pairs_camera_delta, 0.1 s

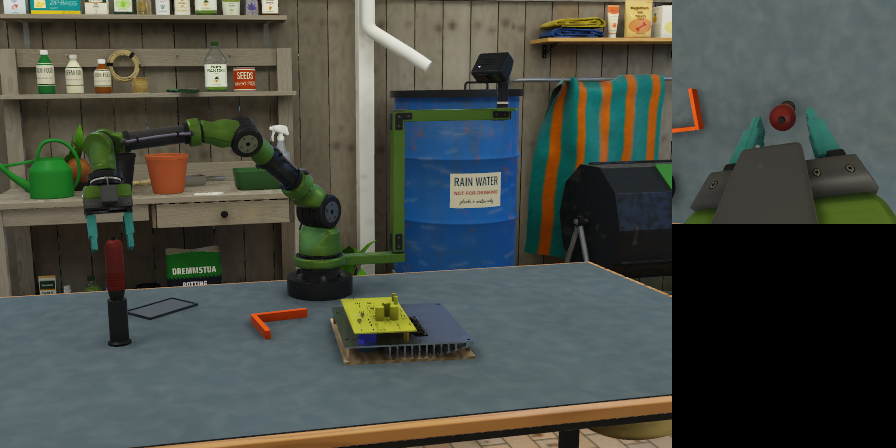R -460 42 1547, 17 96 -21, -92 8 -39, 60. Camera 510, -1 -98 -17

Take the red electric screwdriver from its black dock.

position x=+2 y=+17 z=-2 rotation rx=+0.0 ry=+0.1 rz=+0.1
